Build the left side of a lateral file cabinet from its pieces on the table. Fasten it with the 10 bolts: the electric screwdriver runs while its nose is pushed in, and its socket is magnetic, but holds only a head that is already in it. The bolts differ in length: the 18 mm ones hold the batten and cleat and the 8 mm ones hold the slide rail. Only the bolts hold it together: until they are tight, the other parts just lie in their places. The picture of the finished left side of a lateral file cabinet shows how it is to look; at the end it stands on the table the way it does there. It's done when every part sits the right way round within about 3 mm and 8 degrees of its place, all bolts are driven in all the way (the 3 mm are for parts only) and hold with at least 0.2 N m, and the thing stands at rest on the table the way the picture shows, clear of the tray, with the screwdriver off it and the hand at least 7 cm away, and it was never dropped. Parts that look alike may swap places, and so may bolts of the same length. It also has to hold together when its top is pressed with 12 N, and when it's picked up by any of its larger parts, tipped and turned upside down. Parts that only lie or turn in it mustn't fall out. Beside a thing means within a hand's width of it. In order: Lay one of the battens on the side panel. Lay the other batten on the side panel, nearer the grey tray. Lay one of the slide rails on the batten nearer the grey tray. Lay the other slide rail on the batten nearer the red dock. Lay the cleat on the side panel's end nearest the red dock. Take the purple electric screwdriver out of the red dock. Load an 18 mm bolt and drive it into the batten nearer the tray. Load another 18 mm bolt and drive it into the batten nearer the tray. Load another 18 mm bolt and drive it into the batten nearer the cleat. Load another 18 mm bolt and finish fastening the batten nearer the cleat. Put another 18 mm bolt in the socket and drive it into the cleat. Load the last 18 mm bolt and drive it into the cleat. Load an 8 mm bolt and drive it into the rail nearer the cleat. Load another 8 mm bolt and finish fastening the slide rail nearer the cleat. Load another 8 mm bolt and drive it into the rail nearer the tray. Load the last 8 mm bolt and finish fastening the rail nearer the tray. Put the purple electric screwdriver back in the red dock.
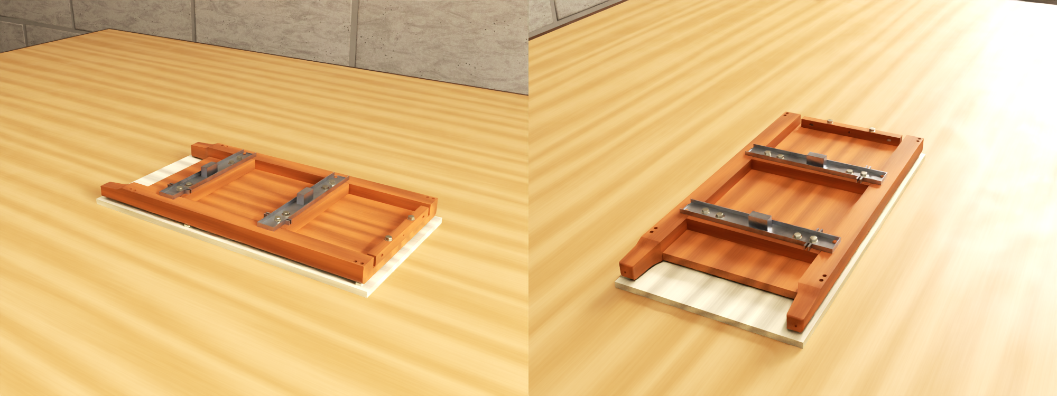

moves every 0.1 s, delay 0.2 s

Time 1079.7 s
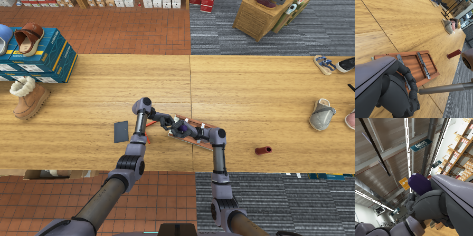C569 R488640282417481447461453579000t535564602i521539566m505538566r489534562l474531559e543652209 L487688303549534420437451440000t516458608i521450609m505456565r488458558l473461553e450640250 E500569

Ri498507493m503509492r503508492l501510488
Ri498507493m503509492r503508492l501510488
Ri498507493m503509492r503508492l501510488
Ri498507493m503509492r503508492l501510488
Ri498507493m503509492r503508492l501510488
Ri498507493m503509492r503508492l501510488
Ri498507493m503509492r503508492l501510488
Ri498507493m503509492r503508492l501510488
Ri498507493m503509492r503508492l501510488
Ri498507493m503509492r503508492l501510488
Ri498507493m503509492r503508492l501510488
Ri498507493m503509492r503508492l501510488
Ri498507493m503509492r503508492l501510488
Ri498507493m503509492r503508492l501510488
Ri498507493m503509492r503508492l501510488
Ri498507493m503509492r503508492l501510488
Ri498507493m503509491r503508492l501510488
Ri498507493m503509491r503508492l501510488
Ri498507493m503509492r503508492l501510488
Ri498507493m503509492r503508492l501510488
Ri498507493m503509492r503508492l501510488
Ri498507493m503509492r503508492l501510488
Ri498507493m503509492r503508492l501510488
Ri498507493m503509492r503508492l501510488
Ri498507493m503509492r503508492l501510488
Ri498507493m503509492r503508492l501510488
Ri498507493m503509492r503508492l501510488
Ri498507493m503509492r503508492l501510488
Ri498507493m503509492r503508492l501510488
Ri498507493m503509492r503508492l501510488
Ri498507493m503509492r503508492l501510488
Ri498507493m503509492r503508492l501510488
Ri498507493m503509492r503508492l501510488
Ri498507493m503509491r503508492l501510488 Lt500501499i500499499m500501503r500501502l500500502
Ri498507493m503509491r503508492l501510488 Lt500506500i501493500m500500506r500501505l500501505
Ri498507493m503509492r503508492l501510488 Lt500509501i501491501m500500506r500501506
Ri498507493m503509492r503508492l501510488 Li501492501m500500506r500501506l500501504
Ri498507493m503509492r503508492l501510488 Ll500501503
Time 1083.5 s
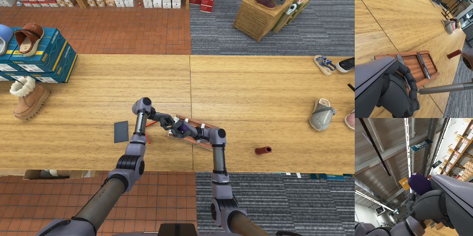C569 R490641281417481447460453578000t535564602i521539566m505538566r489534562l474531559e546653209 L489690302550534420437451440000t515459607i521448608m505456568r488459560l473461555e451641248 E500569

Ri498507493m503509492r503508492l501510488
Ri498507493m503509492r503508492l501510489 Ll500500501
R501501499500500499500i498507493m503509492r503508492l501510489
R505505497499500497500i498507493m503509492r503508492l501510488
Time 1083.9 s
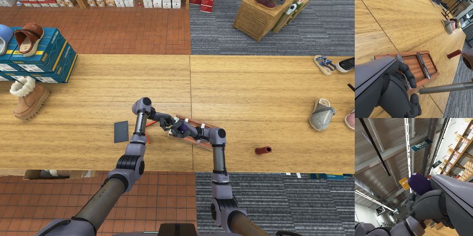C569 R490641281417481447460453578000t535564602i521539566m505538566r489534562l474531559e546653209 L489690302550534420437451440003t515467609i522441609m505456574r489460566l473463560e451641248 E500569

R508510498496501495500i498507493m503509491r503508492l501510488
R507516504493501492500i498507493m503509491r503508492l501510488
R504522511490501489500i498507493m503509491r503508492l501510488 L500501499500500501500
R501526517489502488500i498507493m503509492r503508492l501510488 L497501499500500505500
